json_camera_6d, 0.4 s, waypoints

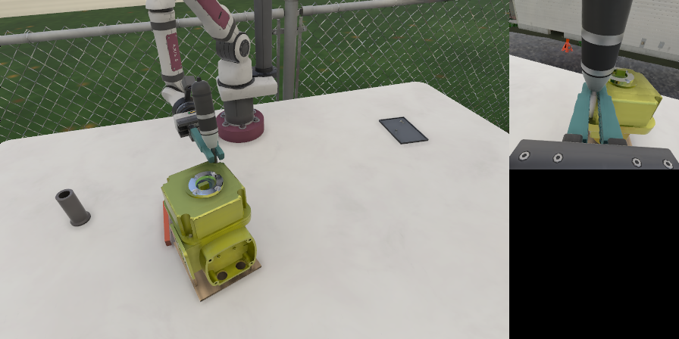R -81 -30 584, 48 67 -57, -87 31 -37, 10. Camera 561, -4 -76 -65
{"arm": {"position": [-0.081, -0.030, 0.584], "rotation": [0.072, -0.680, -0.729, -0.875, 0.308, -0.374], "gripper": 0.010}}

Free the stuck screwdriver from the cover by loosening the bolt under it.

{"arm": {"position": [-0.082, -0.030, 0.584], "rotation": [0.074, -0.680, -0.729, -0.870, 0.314, -0.381], "gripper": 0.008}}
